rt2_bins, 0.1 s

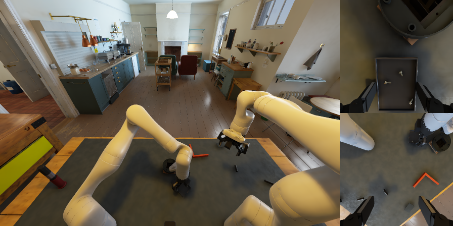R 330 -327 318, 0 0 -100, 70 71 0, 85. L 268 -70 28, 0 1 -100, 67 -74 -1, 78. Camera -72 0 843, 82 0 -58, 0 -100 0

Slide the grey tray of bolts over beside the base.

0 128 128 128 128 128 128 0 130 126 129 128 128 128 90
